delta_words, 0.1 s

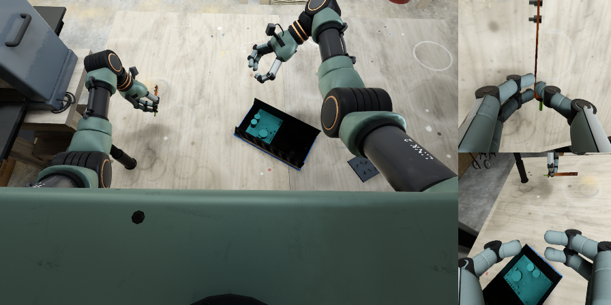R 74 554 478, -71 66 -26, -24 13 96, 26, tips 0 -24 130, 12 19 130, -12 19 131. L -284 709 455, 24 97 6, 97 -24 -2, 0, tips 0 8 145, 12 -7 146, -12 -6 146. Base. Camera 830, 0 93 36, 100 0 0

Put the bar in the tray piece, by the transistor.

R right 1 up 3 away 7 tipnear 4 cw 4 tipright 4 close 8t500506497i500496498m500496498 L right 17 up 8 away 6 tipaway 3 cw 9 tipright 2t500492496i500505498m500505499 B500500500
